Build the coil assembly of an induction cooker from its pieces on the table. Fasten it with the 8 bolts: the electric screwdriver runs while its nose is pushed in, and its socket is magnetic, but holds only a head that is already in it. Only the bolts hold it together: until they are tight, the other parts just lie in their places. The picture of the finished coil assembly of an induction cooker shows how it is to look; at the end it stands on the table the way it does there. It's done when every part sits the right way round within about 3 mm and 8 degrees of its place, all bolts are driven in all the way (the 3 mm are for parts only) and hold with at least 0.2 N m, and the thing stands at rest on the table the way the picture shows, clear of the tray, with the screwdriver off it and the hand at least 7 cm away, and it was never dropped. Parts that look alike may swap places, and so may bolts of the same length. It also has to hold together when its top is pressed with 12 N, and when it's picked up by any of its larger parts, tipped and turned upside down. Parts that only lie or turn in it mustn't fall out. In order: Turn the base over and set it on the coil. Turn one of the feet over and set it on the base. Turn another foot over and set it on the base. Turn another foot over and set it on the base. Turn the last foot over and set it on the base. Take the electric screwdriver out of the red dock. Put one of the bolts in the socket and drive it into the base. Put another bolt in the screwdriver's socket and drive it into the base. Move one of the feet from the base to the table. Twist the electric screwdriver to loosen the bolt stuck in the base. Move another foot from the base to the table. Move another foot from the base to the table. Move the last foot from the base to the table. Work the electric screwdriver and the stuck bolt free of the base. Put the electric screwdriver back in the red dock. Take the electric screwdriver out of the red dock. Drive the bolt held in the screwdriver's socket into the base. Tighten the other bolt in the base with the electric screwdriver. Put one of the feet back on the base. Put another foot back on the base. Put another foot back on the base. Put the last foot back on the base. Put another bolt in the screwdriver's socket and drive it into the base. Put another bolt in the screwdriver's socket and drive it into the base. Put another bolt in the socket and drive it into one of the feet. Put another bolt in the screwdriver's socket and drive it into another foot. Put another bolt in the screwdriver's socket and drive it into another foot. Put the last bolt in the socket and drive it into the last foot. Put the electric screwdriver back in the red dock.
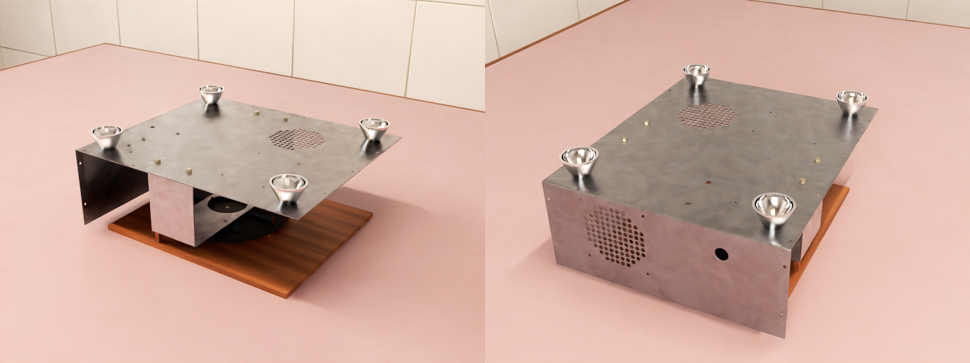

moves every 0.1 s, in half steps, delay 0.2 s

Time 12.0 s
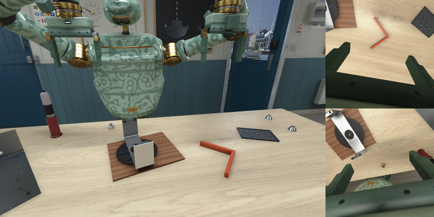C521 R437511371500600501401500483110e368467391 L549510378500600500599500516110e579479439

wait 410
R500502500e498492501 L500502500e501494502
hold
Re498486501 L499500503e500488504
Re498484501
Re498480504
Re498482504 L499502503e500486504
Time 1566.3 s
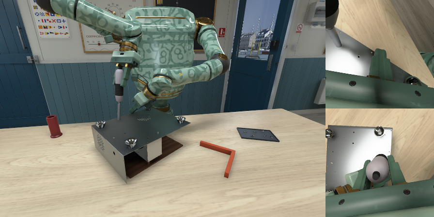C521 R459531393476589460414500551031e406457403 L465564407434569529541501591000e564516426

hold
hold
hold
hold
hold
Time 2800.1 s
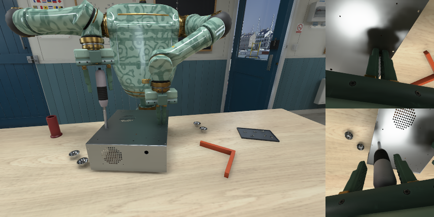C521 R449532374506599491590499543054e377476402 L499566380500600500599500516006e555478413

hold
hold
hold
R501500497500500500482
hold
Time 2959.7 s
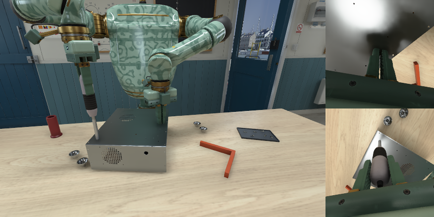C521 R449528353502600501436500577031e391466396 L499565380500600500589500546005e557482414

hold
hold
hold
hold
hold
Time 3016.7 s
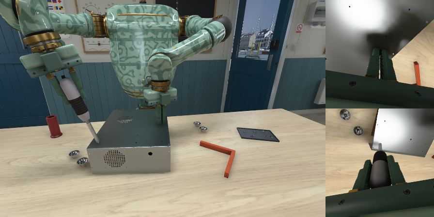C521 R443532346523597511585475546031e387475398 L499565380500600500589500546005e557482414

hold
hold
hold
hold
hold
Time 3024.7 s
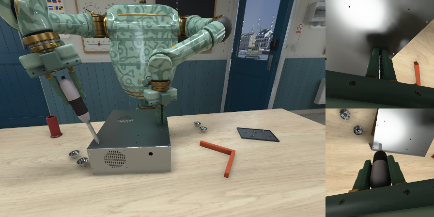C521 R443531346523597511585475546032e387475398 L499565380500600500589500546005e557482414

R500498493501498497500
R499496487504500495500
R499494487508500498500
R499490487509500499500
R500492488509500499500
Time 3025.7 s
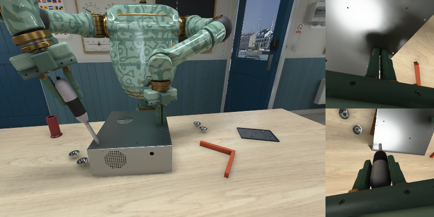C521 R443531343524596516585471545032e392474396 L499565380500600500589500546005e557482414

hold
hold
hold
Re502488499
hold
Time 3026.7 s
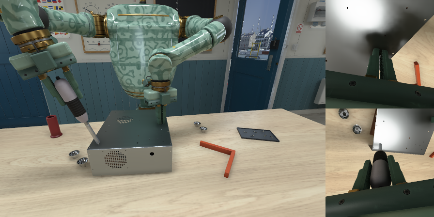C521 R443531343525596516584471545032e392473395 L499565380500600500589500546005e557482414

R495498496504500495500
R493498497506500494500
R493498497
R496498498
hold
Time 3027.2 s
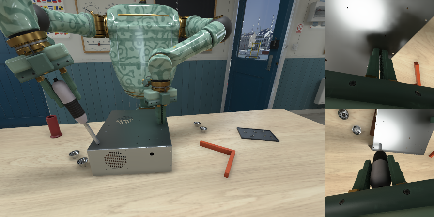C521 R442531342527595519584468543030e392474395 L499565380500600500589500546005e557482414

hold
hold
hold
hold
R496500498504500495500
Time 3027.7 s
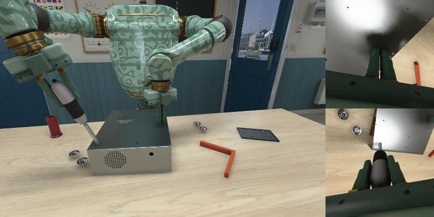C521 R442531342526595518584468544031e393473395 L499565380500600500589500546005e556482414

hold
R497500499
hold
hold
hold
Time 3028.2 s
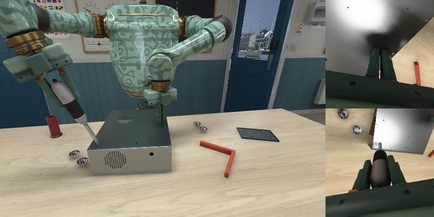C521 R442531342527595518584468544031e392474395 L499565380500600500589500546005e557482414

R495500499505500497500
R493500497507500496500
R491500496508500493500
R493500497508500493500
R493500497
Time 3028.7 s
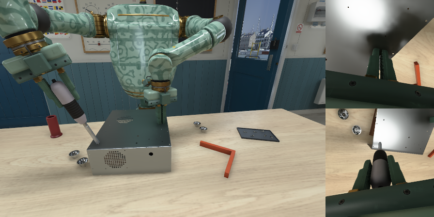C521 R441531341529594520583466543031e393474395 L499565380499600500589501546005e557482414

R492500498508500493500
R492502498
hold
R496500500
hold
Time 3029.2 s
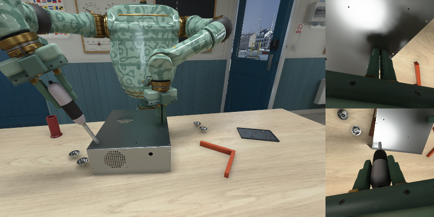C521 R441531341530593521583464543031e394474395 L499565380499600500589501546005e557482414

R495500499
hold
hold
R496502498
hold
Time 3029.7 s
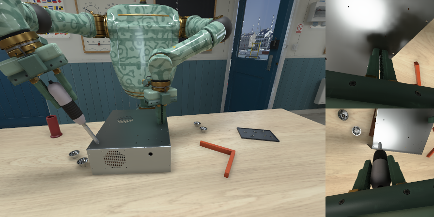C521 R441531341530593521583464543031e394474395 L499565380499600499589501546005e557482414

hold
hold
hold
R495502499505500492500
R491502496
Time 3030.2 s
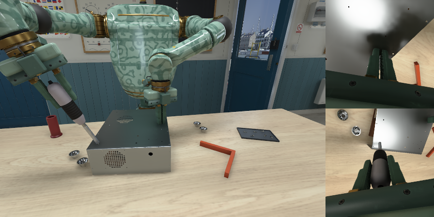C521 R441531341530593521583463543031e394474395 L499565380499600499589501546005e556482414

R491502496507500491500
R490502494508502490500
R490502494508502490500
R492502495507500491500
hold
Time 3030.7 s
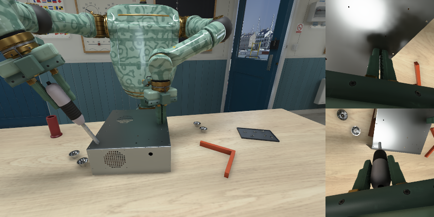C521 R439531340533592523582460542031e394475395 L499565380500600500589501546005e557482414

hold
hold
R498498501
hold
hold
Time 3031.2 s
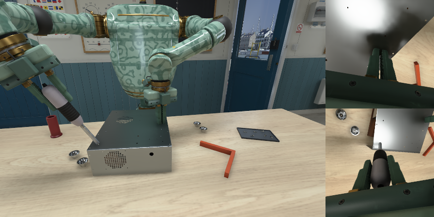C521 R439532340535591524581458541031e395475395 L499565380500600500589500546005e556482414

hold
hold
hold
hold
hold
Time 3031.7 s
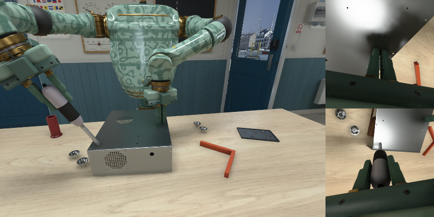C521 R439532340535591523581458542031e395475395 L499565380500600500589500546005e557482414

hold
hold
R498498501
hold
hold
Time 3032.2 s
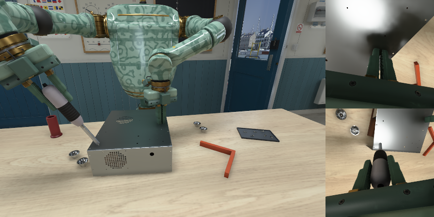C521 R439532340536591523581458541031e395475395 L499565380500600500589500546005e557482414

hold
hold
hold
hold
hold
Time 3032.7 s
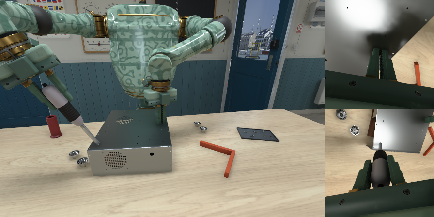C521 R439532340535591523581458541031e395475395 L499565380500600500589500546005e557482414

hold
hold
hold
hold
hold
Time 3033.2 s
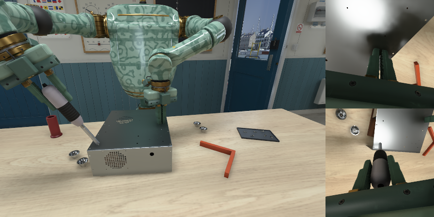C521 R439532340535591523581458541031e395475395 L499565380500600500589500546005e557482414

hold
hold
hold
hold
hold
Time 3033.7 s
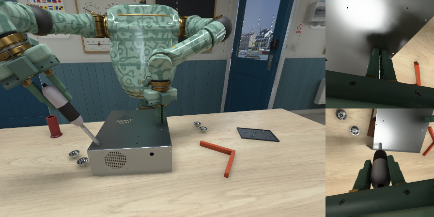C521 R439532340535591523581458541031e395475395 L499565380500600500589500546005e557482414

hold
hold
hold
hold
hold
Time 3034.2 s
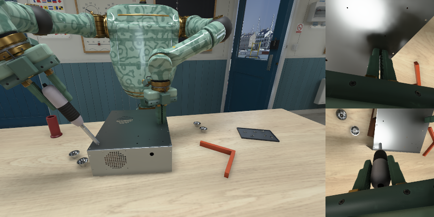C521 R439531340535591523581458542031e395475395 L499565380500600500589500546005e557482414

hold
hold
hold
hold
hold
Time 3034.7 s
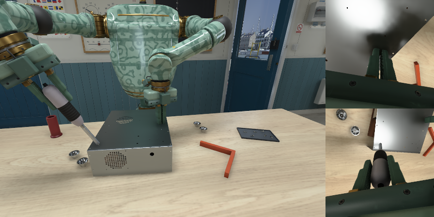C521 R439531340535591524581458542031e395475395 L499565380500600500589500546005e556482414

hold
hold
hold
hold
hold
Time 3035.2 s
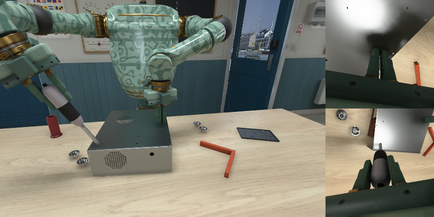C521 R438531340535591524581458542030e395475395 L499565380500600499589500546005e557482414

hold
hold
hold
hold
hold
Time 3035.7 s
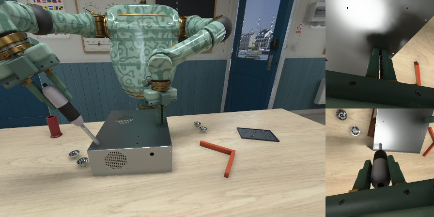C521 R438531340535590524581458541030e395475395 L499565380500600500589500546005e557482414

hold
hold
hold
hold
hold
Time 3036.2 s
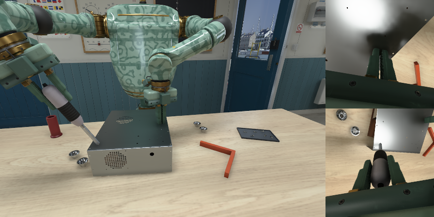C521 R438531340535591524581458541031e395475395 L499565380500600499589500546005e557482414

hold
hold
hold
hold
hold
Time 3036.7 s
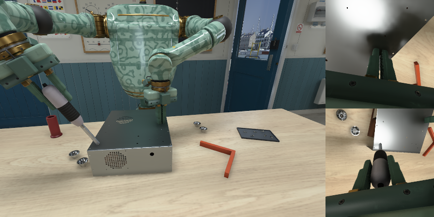C521 R439531340535591524581458542031e395475395 L499565380500600499589500546005e557482414

hold
hold
hold
hold
hold
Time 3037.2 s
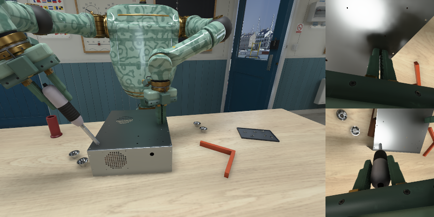C521 R439531340535591524581458542031e395475395 L499565380500600499589501546005e557482414

hold
hold
hold
hold
hold
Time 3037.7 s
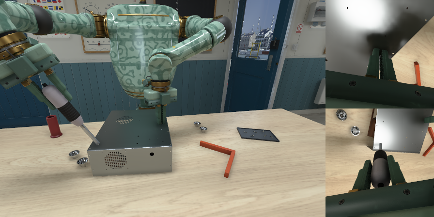C521 R438531340535591524581458541030e395475395 L499565380500600499589501546005e557482414

hold
hold
hold
hold
hold
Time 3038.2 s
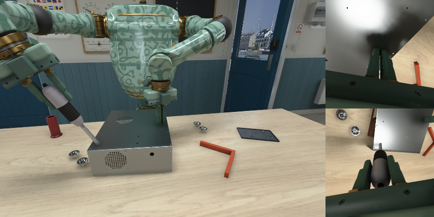C521 R438531340535591524581458542031e395475395 L499565380500600499589500546005e557482414

hold
hold
hold
hold
hold
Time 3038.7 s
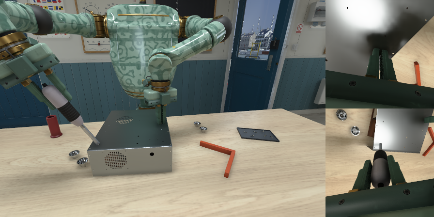C521 R438531340535591524581458541031e395475395 L499565380500600499589501546005e557482414

hold
hold
hold
hold
hold
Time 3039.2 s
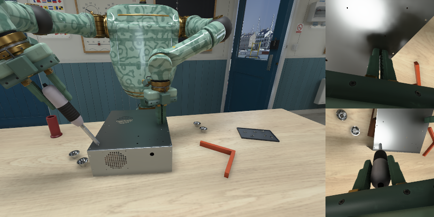C521 R438531340535591524581458542031e395475395 L499565380500600499589501546005e557482414

hold
hold
hold
hold
hold
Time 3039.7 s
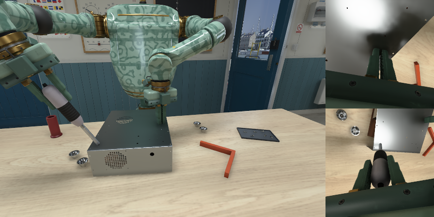C521 R438531340535591524581458542031e395475395 L499565380500600499589501546005e557482414

hold
hold
hold
hold
hold
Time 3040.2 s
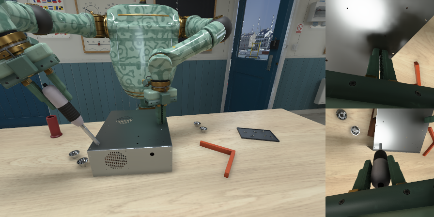C521 R438531340535591523581458541031e395475395 L499565380500600499589501546005e557482414

hold
hold
hold
hold
hold
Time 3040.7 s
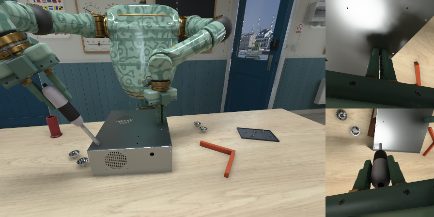C521 R438531340535591524581458542031e395475395 L499565380500600499589501546005e557482414

hold
hold
hold
hold
hold
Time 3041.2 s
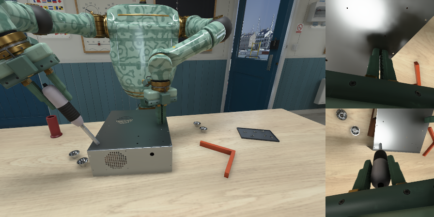C521 R438531340535591524581458541031e395475395 L499565380500600499589501546005e557482414

hold
hold
hold
hold
hold
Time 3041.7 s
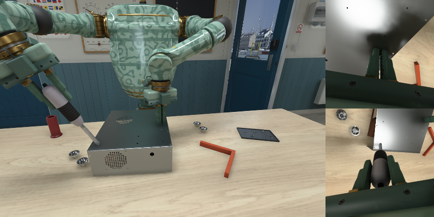C521 R438531340535591524581458542031e395475395 L499565380500600499589501546005e557482414

hold
hold
hold
hold
hold
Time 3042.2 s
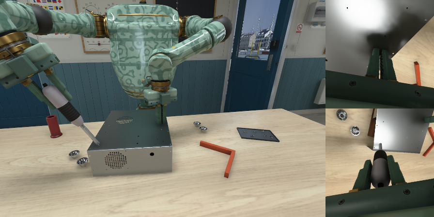C521 R438531340535591524581458542031e395475395 L499565380500600499589500546005e557482414

hold
hold
hold
hold
hold
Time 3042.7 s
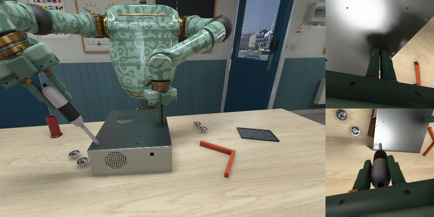C521 R438531340535591524581458542031e395475395 L499565380500600499589501546005e557482414

R503502501501500497500
R505502501495502499500
R510500501493504500500
R512498500495502503500
R512498500495500503500
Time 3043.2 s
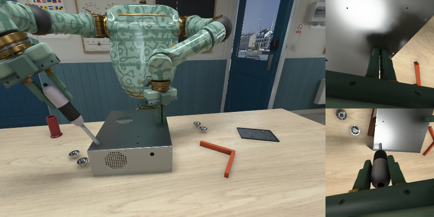C521 R439531340535591521581459542030e392475396 L499565380500600499589500546005e557482414

R513498502496500505500
R511498503497500507500
R512498504497498507500
R512498504498498508500
R510498506498498508500
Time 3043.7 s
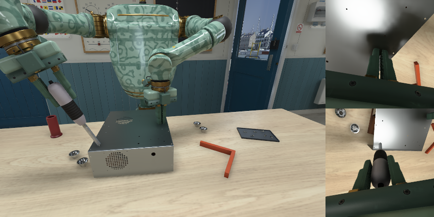C521 R441530341532593516583464542031e390474396 L499565380500600499589500546005e557482414

R509498504500498507500
R505500501500500504500
R508500502501500506500
R508500502500500507500
R507500503
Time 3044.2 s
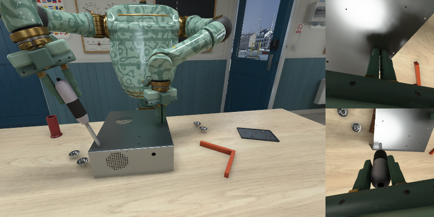C521 R444529342525596513585472544031e391472396 L499565380500600499589500546005e557482414

hold
R503502501
hold
hold
hold
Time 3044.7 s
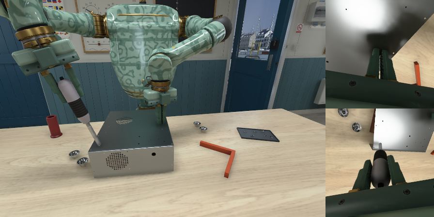C521 R444529343523596512586474544031e391472396 L499565380500600499589500546005e557482414

hold
hold
hold
Re505486497
hold
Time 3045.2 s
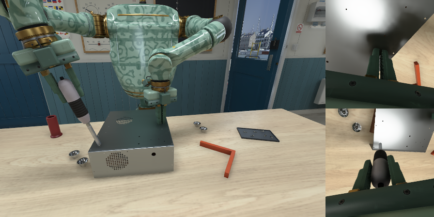C521 R444529343523597512586474544031e391472396 L499565380500600499589500546005e557482414

R504502500500498504500
R507502500499498505500
R511500503496498509500
R511500503497498511500
R511502503497498511500
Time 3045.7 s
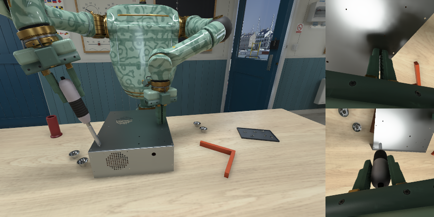C521 R445528343521597511586476545031e391470395 L499565380500600499589500546005e557482414

R510502501496498509500
R507502500497500507500
R504502500498502504500
R504502500498500504500
R505502501499500505500
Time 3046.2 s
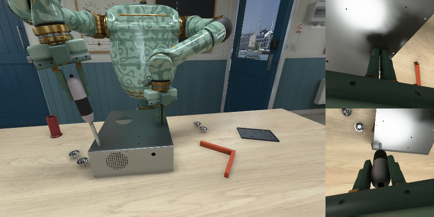C521 R448528344513599508587485546031e394468395 L499565380499600499589501547005e557482414

R507502500497500507500
R507504500497500507500
R505504501499500505500
hold
hold
